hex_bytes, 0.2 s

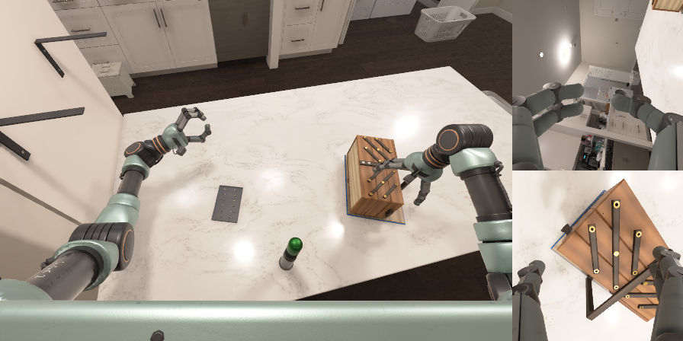R 443 605 356, -6 99 10, -62 -12 78, 126, tips 0 -75 145, 12 74 147, -12 74 147. L -158 510 539, 85 -18 49, 19 98 2, 29, tips 0 24 129, 12 -23 130, -12 -23 130. Base. Head 0 56. Camera 785, 0 83 56, 100 0 0

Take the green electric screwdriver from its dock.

7FE809756800800800000800800800800800800800800800800800800800800800C3C800800800800800800800800800800800800800800
